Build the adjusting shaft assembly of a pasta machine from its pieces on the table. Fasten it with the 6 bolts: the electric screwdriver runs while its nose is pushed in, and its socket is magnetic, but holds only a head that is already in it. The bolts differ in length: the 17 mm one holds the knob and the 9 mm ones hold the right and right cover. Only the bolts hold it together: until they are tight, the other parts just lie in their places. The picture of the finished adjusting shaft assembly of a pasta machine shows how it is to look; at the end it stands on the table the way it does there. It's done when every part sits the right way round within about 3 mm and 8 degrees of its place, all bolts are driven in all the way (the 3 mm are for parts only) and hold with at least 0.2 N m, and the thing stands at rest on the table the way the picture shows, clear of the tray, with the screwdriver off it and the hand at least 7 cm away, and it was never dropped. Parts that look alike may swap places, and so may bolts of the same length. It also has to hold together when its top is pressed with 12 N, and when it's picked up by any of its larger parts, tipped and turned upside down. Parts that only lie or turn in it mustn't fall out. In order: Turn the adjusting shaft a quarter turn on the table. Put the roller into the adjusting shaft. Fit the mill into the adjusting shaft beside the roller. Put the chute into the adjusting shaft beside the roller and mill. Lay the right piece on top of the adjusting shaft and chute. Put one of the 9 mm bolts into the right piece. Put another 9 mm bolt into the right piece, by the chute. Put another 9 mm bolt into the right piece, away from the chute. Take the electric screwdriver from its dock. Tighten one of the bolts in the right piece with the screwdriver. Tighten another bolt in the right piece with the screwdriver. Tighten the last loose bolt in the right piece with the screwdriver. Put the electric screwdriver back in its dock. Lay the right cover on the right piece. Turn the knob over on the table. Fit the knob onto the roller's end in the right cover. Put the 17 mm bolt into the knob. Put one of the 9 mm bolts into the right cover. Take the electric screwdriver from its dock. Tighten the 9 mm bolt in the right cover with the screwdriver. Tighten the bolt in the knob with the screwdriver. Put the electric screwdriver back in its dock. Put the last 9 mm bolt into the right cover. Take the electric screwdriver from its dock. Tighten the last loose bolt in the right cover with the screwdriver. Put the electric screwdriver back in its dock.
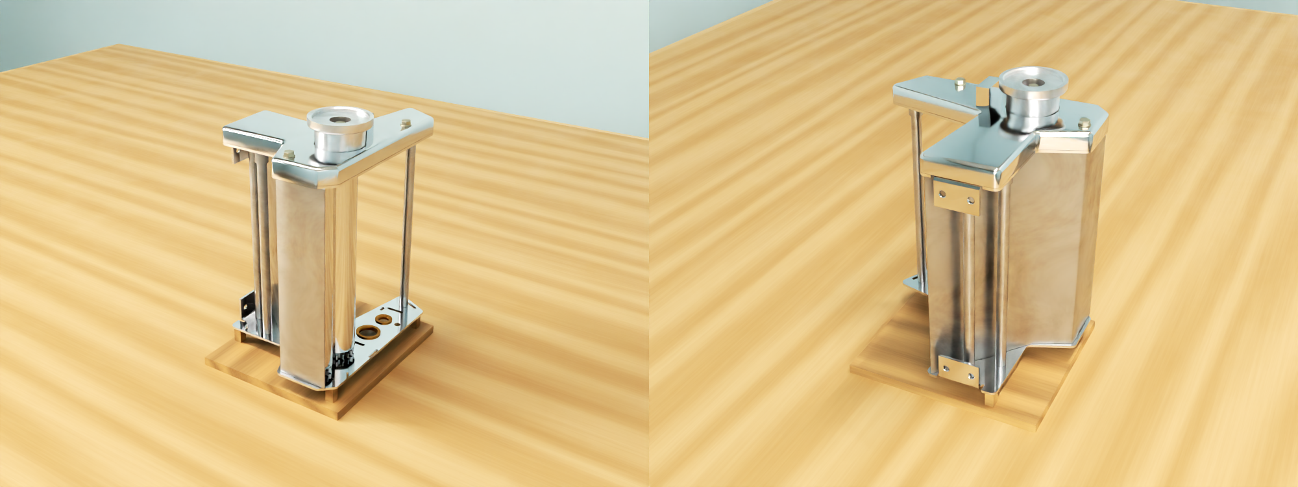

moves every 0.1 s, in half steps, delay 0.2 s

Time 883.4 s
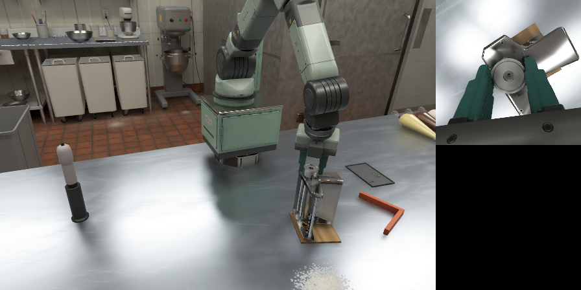C526 R565599418510595529594501466038e539484454

R500496500
R500496500
hold
hold
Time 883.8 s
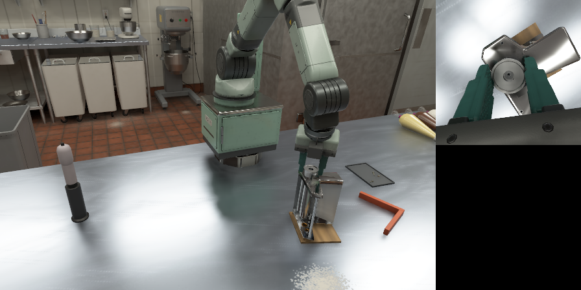C526 R565599418510595529594501466038e539484454

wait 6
R502500499
R502502499497500500500
R502504499496500498500
R502502499494500500500
R502502499
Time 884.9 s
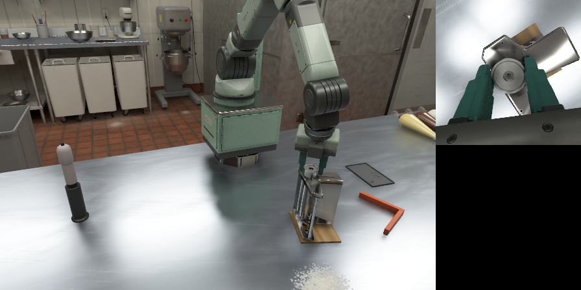C526 R565599418510595529594501466038e539484454

R502502499497500500500
R502502499499500498500
R502502499502500499500
R502502499504500499500
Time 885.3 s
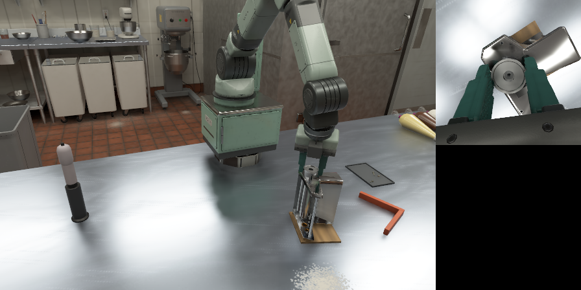C526 R565600418510596527594500466038e539484454

R502502499504500499500
R500502500504500499500
R502504499506500500500
R500504500506500500500
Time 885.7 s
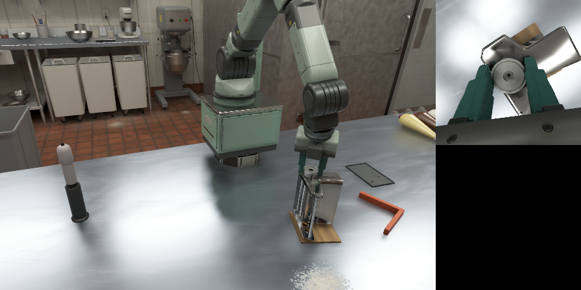C526 R565600418510595529594500466038e539485453

hold
R500502500
R500502500497500500500
hold
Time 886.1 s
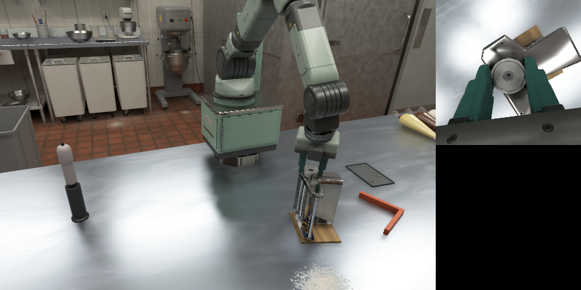C526 R565600418510594532594501466038e539486452

R502504499497502500500
R502502499497502500500
R502502499497500500500
hold
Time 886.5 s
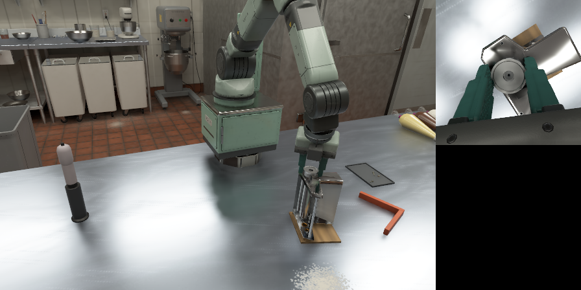C526 R565600418510595531594501466038e539485453

hold
hold
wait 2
Re508500504
hold
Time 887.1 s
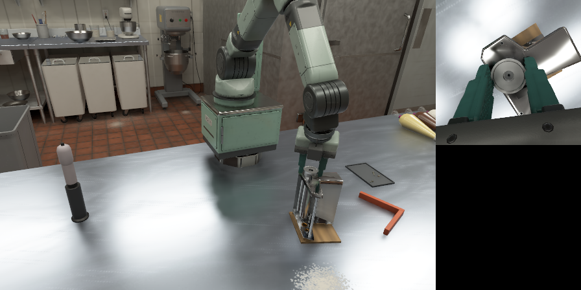C526 R565600418510595530594501466038e539485453

hold
hold
R502502499497496500500
R500502500497492500500
